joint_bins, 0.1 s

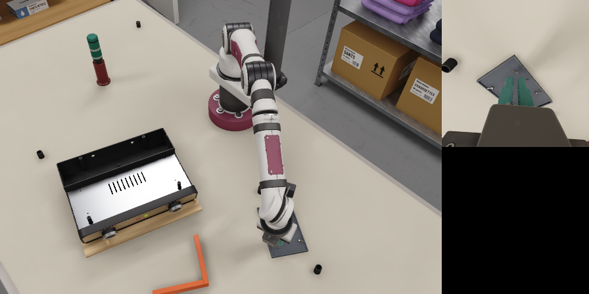R joints -55 66 54 -16 87 8, 251 425 40, -26 -8 -96, 31 -95 0, 7. Camera 692 695 970, -44 -48 -76, -75 66 1

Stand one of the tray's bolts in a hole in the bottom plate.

127 132 120 119 143 105 40
